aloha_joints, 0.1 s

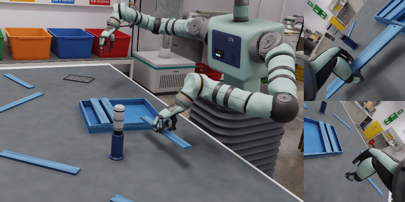R joints 29 82 -3 106 110 -82 24, 502 -382 228, 0 0 -100, 91 42 0, 22, tips 13 15 104, 12 64 106, 5 37 62. L joints 46 57 -49 121 56 -95 99, 499 197 67, 4 0 -100, -100 -6 -4, 17, tips 14 -18 91, 14 -58 92, 5 -38 53. Torso joints 206. Base. Camera 1059 1087 567, -46 -82 -35, -88 46 9
[0.812, 0.999, -0.850, 2.113, 0.979, -1.652, 1.732, 0.21, 0.014, -0.018, 0.091, 0.014, -0.058, 0.092, 0.005, -0.038, 0.053, 0.509, 1.425, -0.058, 1.851, 1.917, -1.429, 0.425, 0.27, 0.013, 0.015, 0.104, 0.012, 0.064, 0.106, 0.005, 0.037, 0.062, 0.206, 0.000, 0.000, 0.000]

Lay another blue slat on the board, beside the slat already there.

[0.895, 0.872, -0.907, 2.081, 0.986, -1.751, 1.791, 0.03, 0.013, -0.023, 0.089, 0.015, -0.051, 0.089, 0.005, -0.037, 0.053, 0.509, 1.430, -0.052, 1.852, 1.924, -1.430, 0.426, 0.27, 0.013, 0.015, 0.104, 0.012, 0.064, 0.106, 0.005, 0.037, 0.062, 0.204, 0.000, 0.000, 0.000]
